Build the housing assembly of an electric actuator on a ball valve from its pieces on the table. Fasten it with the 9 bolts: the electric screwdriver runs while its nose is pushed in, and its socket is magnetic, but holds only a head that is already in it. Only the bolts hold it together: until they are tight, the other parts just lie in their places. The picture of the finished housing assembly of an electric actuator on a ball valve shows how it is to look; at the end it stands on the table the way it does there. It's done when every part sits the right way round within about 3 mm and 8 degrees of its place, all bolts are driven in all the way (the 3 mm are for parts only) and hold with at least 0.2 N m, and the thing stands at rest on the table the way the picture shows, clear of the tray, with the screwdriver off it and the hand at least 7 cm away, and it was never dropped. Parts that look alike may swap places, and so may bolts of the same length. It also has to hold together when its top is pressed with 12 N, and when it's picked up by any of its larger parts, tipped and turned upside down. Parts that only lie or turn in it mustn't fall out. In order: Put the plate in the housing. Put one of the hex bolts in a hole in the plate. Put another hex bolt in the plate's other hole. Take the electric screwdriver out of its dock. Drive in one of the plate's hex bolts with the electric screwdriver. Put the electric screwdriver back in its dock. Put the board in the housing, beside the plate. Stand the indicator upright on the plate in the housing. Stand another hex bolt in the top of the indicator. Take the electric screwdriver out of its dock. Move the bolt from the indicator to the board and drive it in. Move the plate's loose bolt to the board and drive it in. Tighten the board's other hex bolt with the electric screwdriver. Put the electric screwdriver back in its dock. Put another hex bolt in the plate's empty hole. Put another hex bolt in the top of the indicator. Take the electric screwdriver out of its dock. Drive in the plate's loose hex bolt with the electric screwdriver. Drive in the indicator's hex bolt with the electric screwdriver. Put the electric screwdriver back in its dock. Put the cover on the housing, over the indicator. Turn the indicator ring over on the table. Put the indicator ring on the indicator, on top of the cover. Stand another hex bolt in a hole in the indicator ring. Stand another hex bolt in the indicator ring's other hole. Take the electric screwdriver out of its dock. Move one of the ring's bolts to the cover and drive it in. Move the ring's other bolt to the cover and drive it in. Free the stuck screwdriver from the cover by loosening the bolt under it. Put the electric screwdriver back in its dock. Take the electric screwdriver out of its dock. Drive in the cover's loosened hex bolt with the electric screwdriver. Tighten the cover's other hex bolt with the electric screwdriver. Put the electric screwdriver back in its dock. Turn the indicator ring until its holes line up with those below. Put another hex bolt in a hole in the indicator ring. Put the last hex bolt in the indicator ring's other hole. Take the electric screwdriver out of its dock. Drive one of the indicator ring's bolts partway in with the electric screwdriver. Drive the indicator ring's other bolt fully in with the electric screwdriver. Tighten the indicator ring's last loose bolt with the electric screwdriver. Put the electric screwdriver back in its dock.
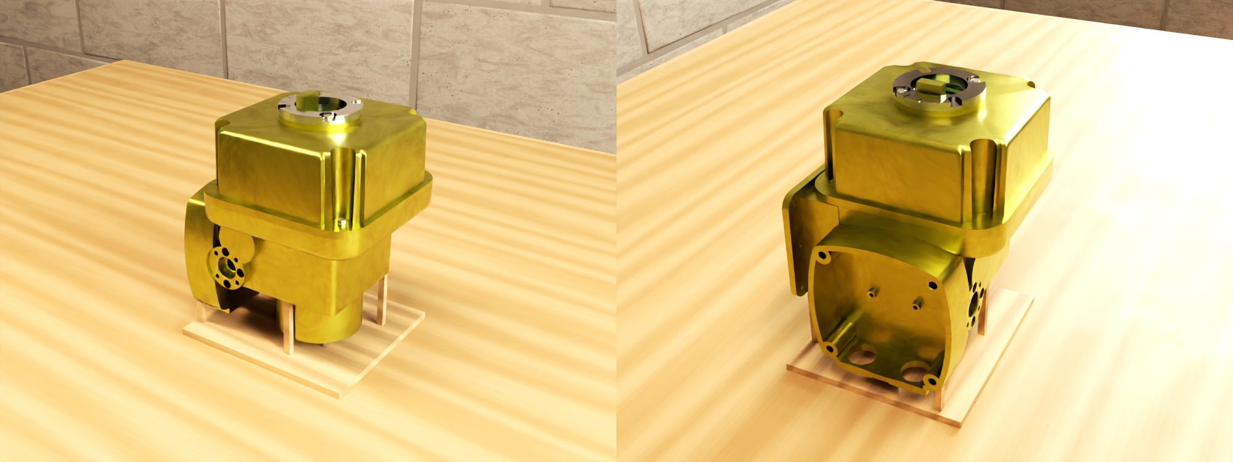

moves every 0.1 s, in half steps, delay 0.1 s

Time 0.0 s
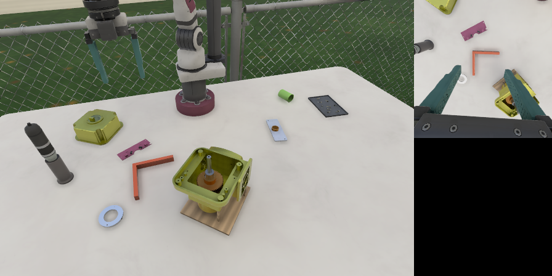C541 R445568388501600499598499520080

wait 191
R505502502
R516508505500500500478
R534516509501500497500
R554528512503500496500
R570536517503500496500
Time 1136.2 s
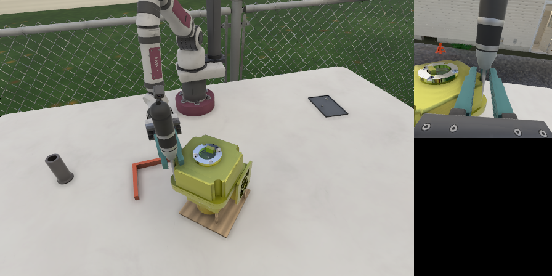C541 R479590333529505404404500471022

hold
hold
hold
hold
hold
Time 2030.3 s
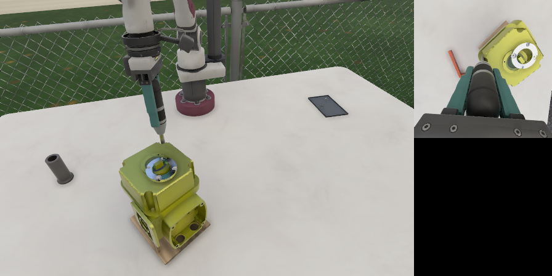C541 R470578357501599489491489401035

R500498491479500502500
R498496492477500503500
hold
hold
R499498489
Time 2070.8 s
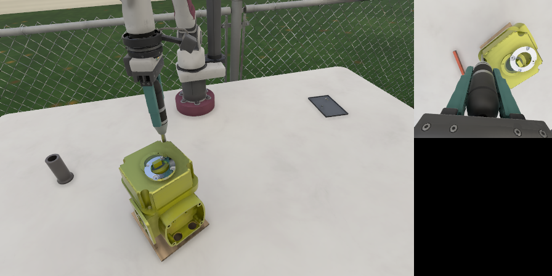C541 R471577356500600497490497400035

hold
hold
hold
hold
hold
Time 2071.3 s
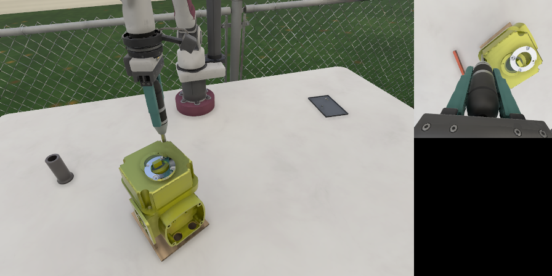C541 R471577356500600497491497400035

hold
hold
R501500493495500503500
hold
R501500493497500504500
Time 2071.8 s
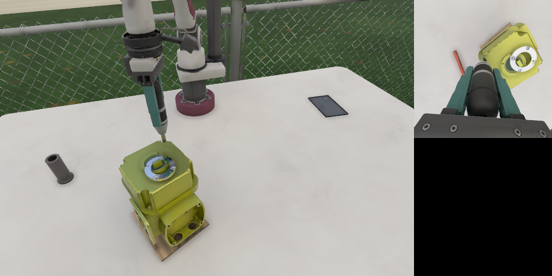C541 R471577356500600497490497400035

R502502495499500503500
R502502495500500500500
R502504495502500499500
hold
R503504496503498501500
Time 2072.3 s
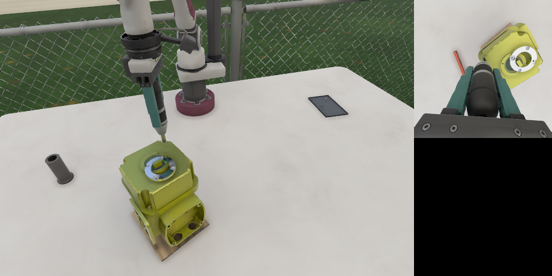C541 R471577355501600499490499400035

R504504498502498499500
hold
hold
hold
hold
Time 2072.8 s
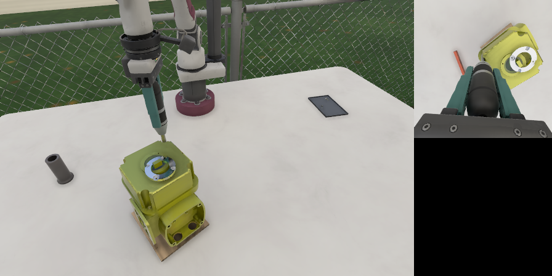C541 R471577355501600499491499400035

hold
hold
hold
hold
hold
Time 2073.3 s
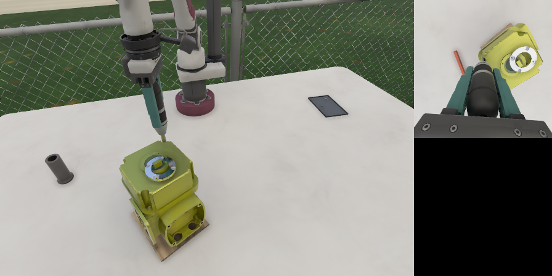C541 R471577355501600499491499400035

hold
hold
R504506498502500499500
R505504497
hold
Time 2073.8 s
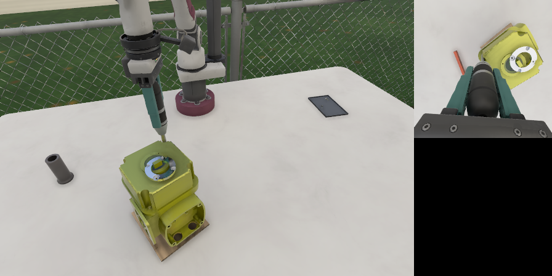C541 R471577355501600499491500400035

R504504498
hold
hold
hold
hold
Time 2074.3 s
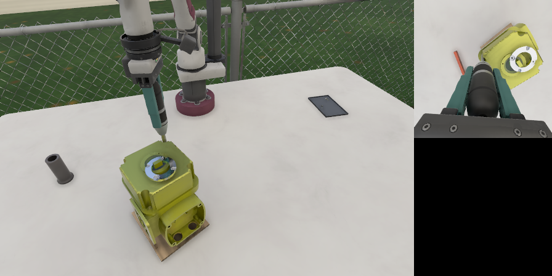C541 R471577355501600500491500400035

hold
hold
hold
hold
hold
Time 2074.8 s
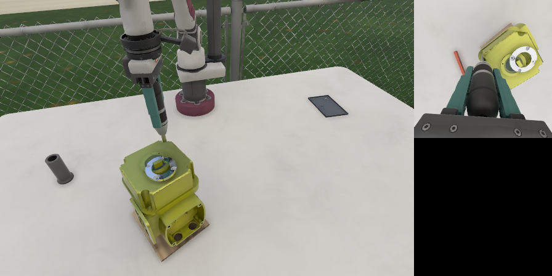C541 R471577355501600500491500400035

hold
hold
hold
hold
hold
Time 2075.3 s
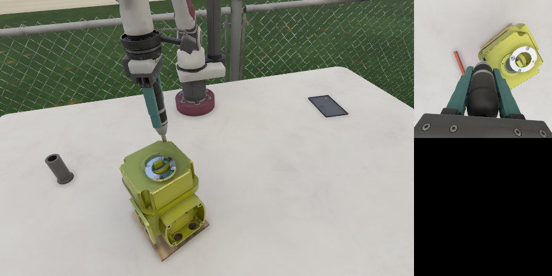C541 R471577355501600499491500400035

hold
hold
hold
hold
hold
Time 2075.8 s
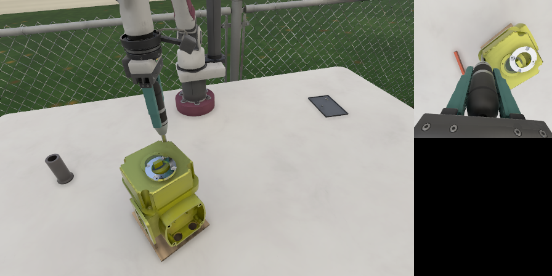C541 R471577355501600500491500400035

hold
hold
hold
R501508497
R501504497
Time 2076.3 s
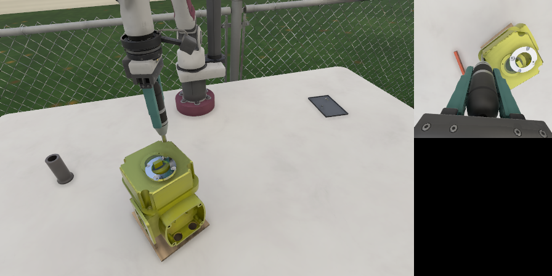C541 R471577355501600500491500400035

hold
R504504498
hold
hold
hold
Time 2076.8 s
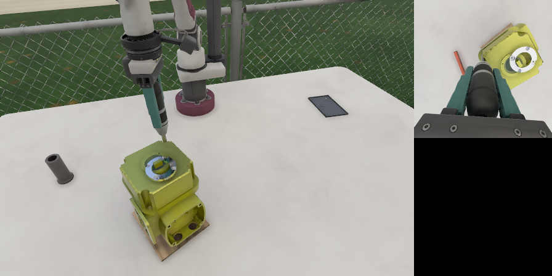C541 R471577355501600500491500400035

hold
hold
R501504497
hold
hold
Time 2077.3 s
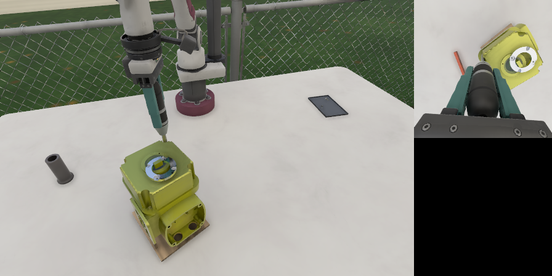C541 R471577355502600499491500400035

hold
hold
hold
hold
hold
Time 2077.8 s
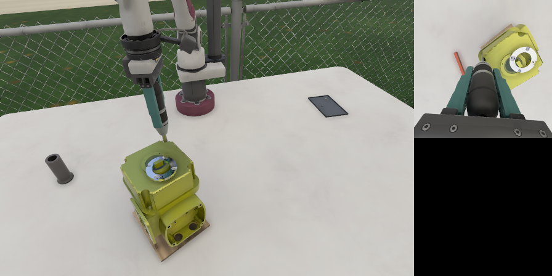C541 R471577355502600499491500400035

hold
hold
hold
hold
hold
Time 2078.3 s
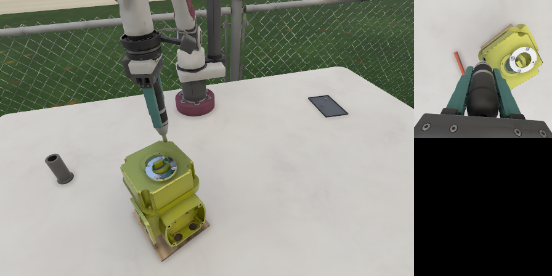C541 R471577355502600500491500400035

hold
hold
hold
hold
hold
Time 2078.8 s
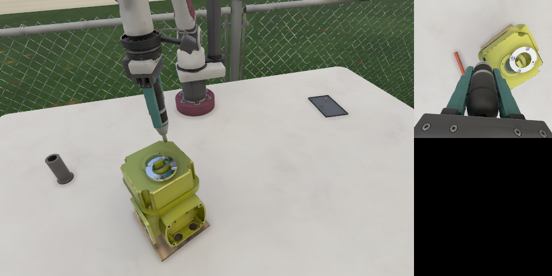C541 R471577355502600500491500400035

hold
hold
hold
hold
hold
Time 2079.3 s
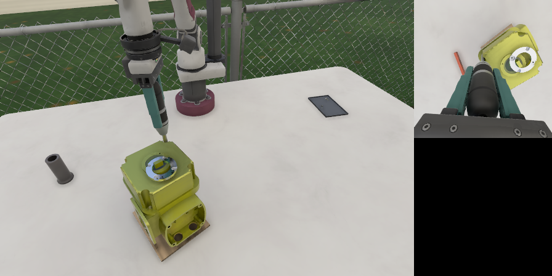C541 R471577355502600500491500400035

hold
hold
hold
hold
hold
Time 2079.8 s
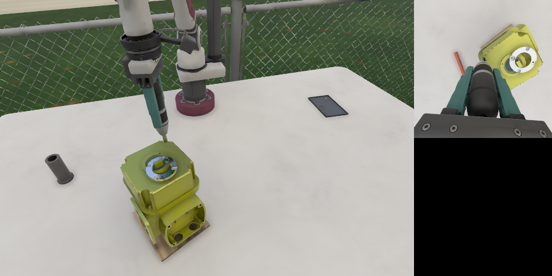C541 R471577355502600500491500400035

hold
hold
hold
hold
hold
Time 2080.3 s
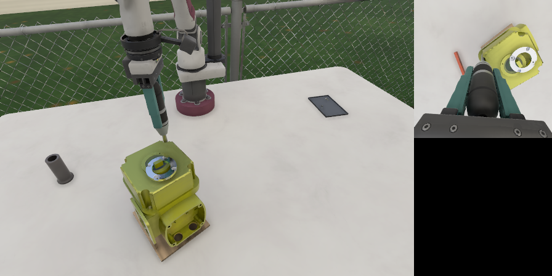C541 R471577355502600500491500400035

hold
hold
hold
R501504497
R504502498
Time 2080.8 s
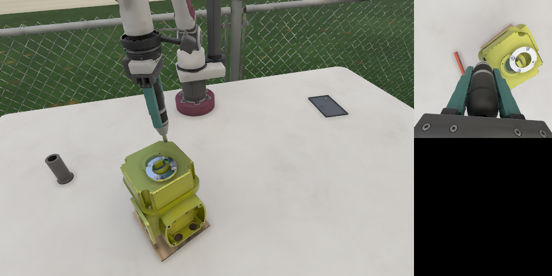C541 R471577355502600500491500400035

R505502497
R505502497
R505502497
hold
hold
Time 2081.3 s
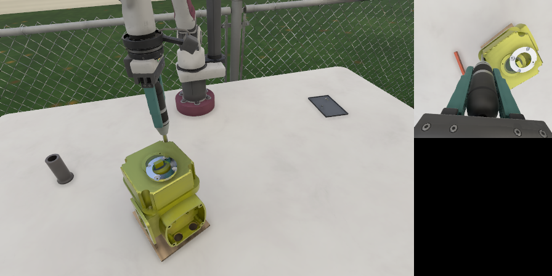C541 R472576355501600500491500400035

hold
hold
hold
hold
hold
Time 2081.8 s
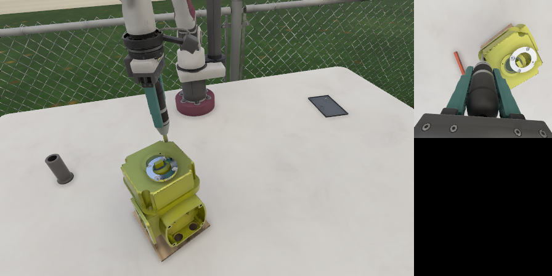C541 R472576355501600500491500400035

hold
hold
hold
R502502499
hold
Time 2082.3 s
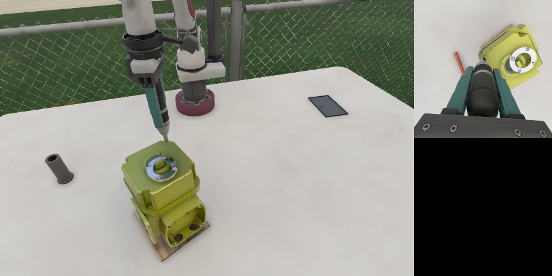C541 R472576355501600500491500400035

hold
hold
hold
hold
hold
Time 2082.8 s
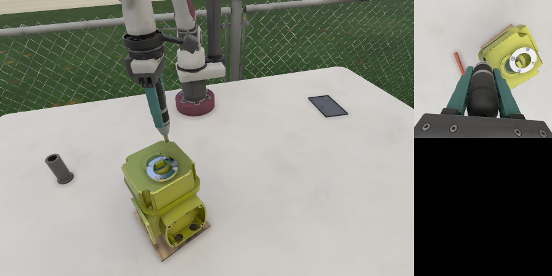C541 R472576355502600499491500400035

hold
hold
hold
hold
hold
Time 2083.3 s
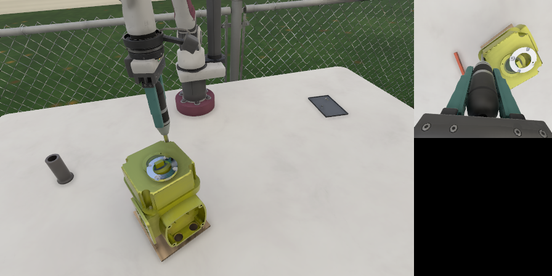C541 R472576355502600499491500400035

hold
hold
hold
hold
hold
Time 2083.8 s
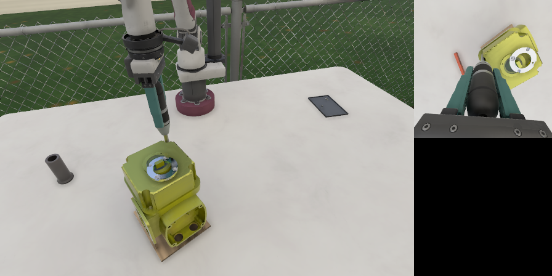C541 R472576355502600499491500400035

hold
hold
hold
hold
hold
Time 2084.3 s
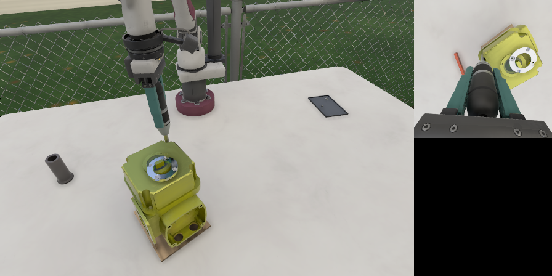C541 R472577355502600499491500400035

hold
hold
hold
hold
hold
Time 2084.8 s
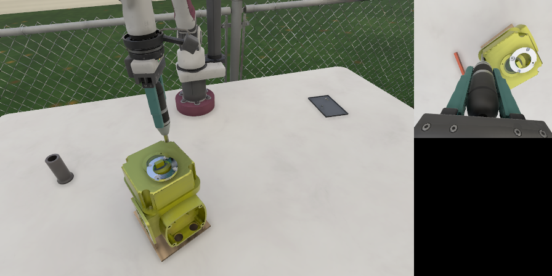C541 R472576355502600499491500400035

hold
hold
hold
hold
hold
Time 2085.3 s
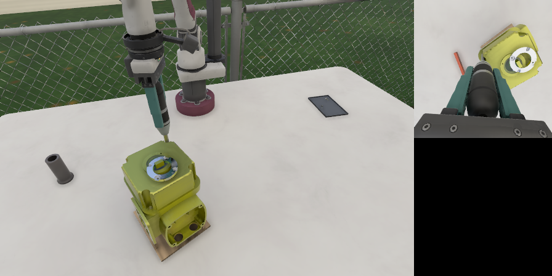C541 R472576355501600500491500400035

hold
hold
hold
hold
hold
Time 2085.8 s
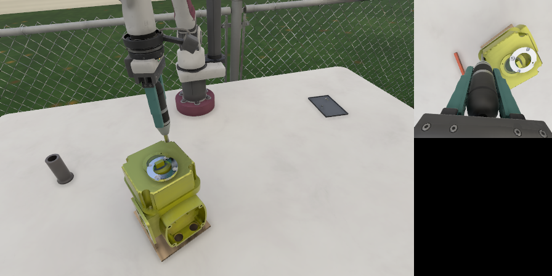C541 R472576355502600499491500400035

hold
hold
hold
hold
hold
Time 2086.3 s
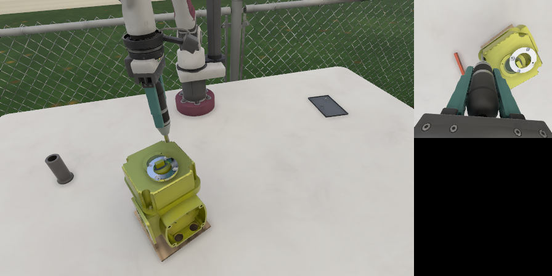C541 R472577355502600499491500400035

hold
hold
hold
hold
hold
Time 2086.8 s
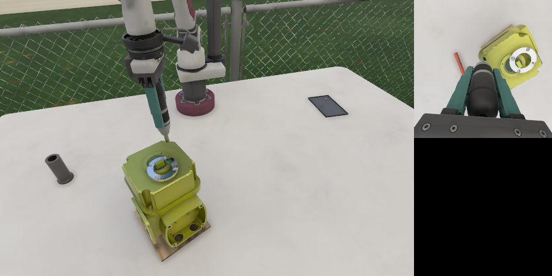C541 R472577355502600499491500400035

hold
hold
hold
hold
hold
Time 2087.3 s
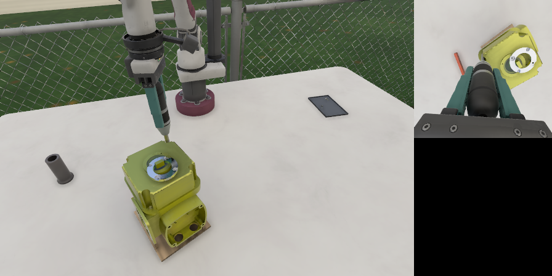C541 R472577355502600500491500400035

hold
hold
hold
hold
hold
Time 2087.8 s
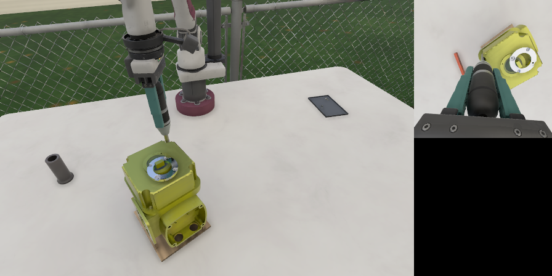C541 R472577355502600499491500400035

hold
hold
hold
hold
hold
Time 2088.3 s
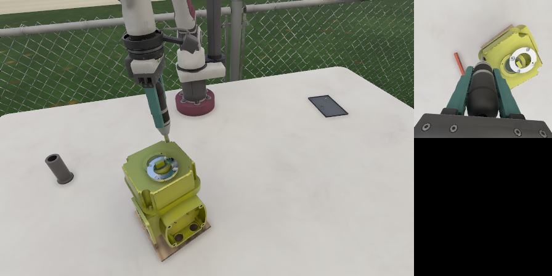C541 R472577355502600499491500400035

hold
hold
hold
hold
hold
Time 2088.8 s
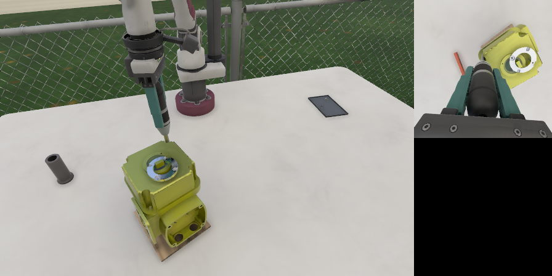C541 R472576355502600500491500400035

hold
hold
hold
hold
hold
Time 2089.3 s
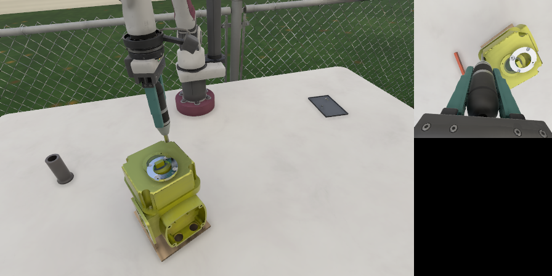C541 R472577355502600500491500400035

hold
hold
hold
hold
hold
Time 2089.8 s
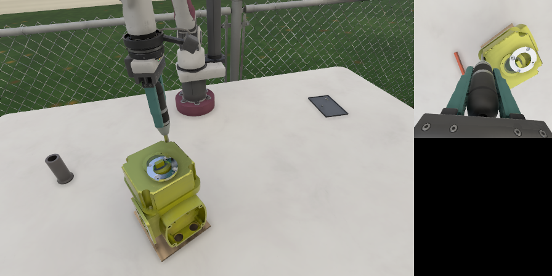C541 R472577355501600500491500400035

hold
hold
hold
hold
hold
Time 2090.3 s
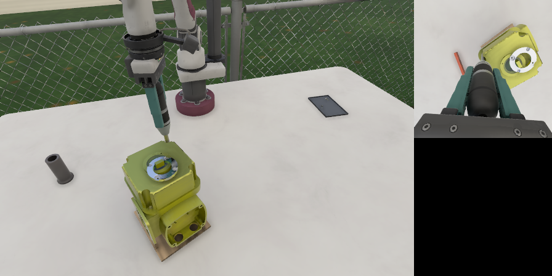C541 R472576355501600500491500400035

hold
hold
hold
hold
hold
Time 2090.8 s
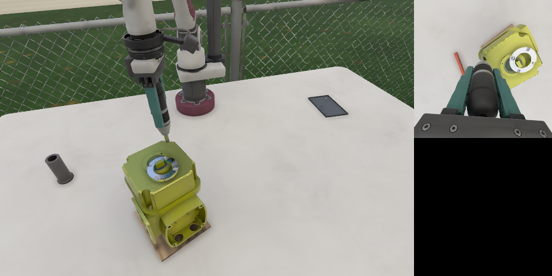C541 R472576355502600499491500400035

hold
hold
hold
hold
hold
